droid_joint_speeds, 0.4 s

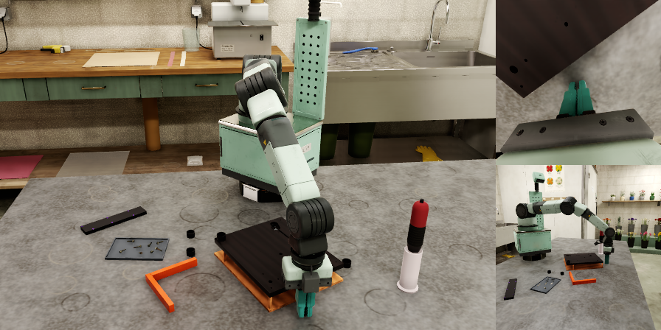R joints -34 79 27 55 -33 52 16, 437 424 20, -1 0 -100, -72 70 0, 6. Camera 1141 840 712, -71 -58 -40, -63 78 0

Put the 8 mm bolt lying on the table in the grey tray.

[0.35, -0.43, 0.13, 0.55, 0.16, -0.09, 0.33, 1.00]
